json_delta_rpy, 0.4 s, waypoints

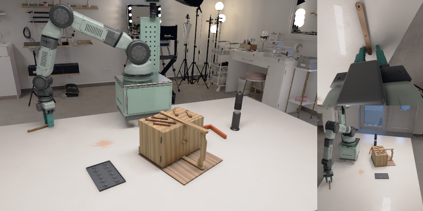R -90 -481 17, 0 -1 -100, -93 -37 0, 34. Camera 1160 -374 549, -87 35 -35, 37 93 2

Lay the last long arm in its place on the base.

{"arm": {"position": {"x": -3.8, "y": 13.5, "z": -2.8}, "rotation": {"roll": 0.1, "pitch": 0.0, "yaw": 0.0}}}
